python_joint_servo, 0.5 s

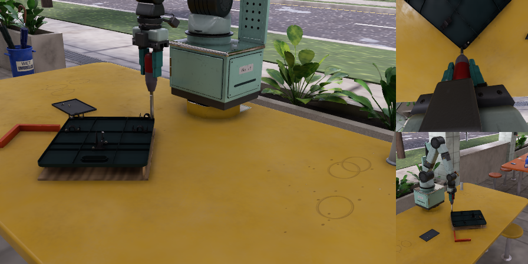R joints -9 20 -2 142 1 18 -1, 294 6 193, 0 0 -100, 12 -99 0, 35. Camera 1030 854 479, -69 -61 -39, -67 74 2
arm.servo_j([-0.149, 0.342, -0.027, 2.478, 0.019, 0.317, -0.020])
arm.gripper.move(0.035)

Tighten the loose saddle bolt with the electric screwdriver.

arm.servo_j([-0.063, 0.342, 0.026, 2.478, 0.059, 0.318, -0.094])
arm.gripper.move(0.025)
